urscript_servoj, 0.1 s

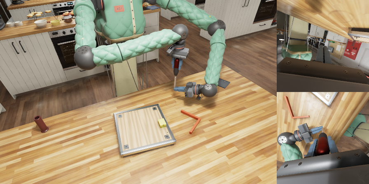R joints 72 15 -83 106 -106 96 -39, 633 149 277, -1 0 -100, -78 -62 1, 32. L joints 59 42 -90 82 142 -89 66, 640 156 107, -74 -62 -26, 64 -77 0, 2. Torso joints 815. Base. Camera 1390 -357 821, -74 24 -63, 36 93 -7
servoj([1.2602, 0.2694, -1.4526, 1.8562, -1.8509, 1.6816, -0.6880]) # right
rq_move(180) # right
servoj([1.0235, 0.7279, -1.5686, 1.4243, 2.4814, -1.5461, 1.1436]) # left
rq_move(251) # left
set_torso([0.815])
set_base([0.000, 0.000, 0.0000])

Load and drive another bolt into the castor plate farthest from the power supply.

servoj([1.2732, 0.2703, -1.4698, 1.8561, -1.8448, 1.6662, -0.8476]) # right
rq_move(254) # right
servoj([1.0237, 0.7278, -1.5684, 1.4247, 2.4824, -1.5473, 1.1435]) # left
rq_move(255) # left
set_base([0.000, 0.000, 0.0003])
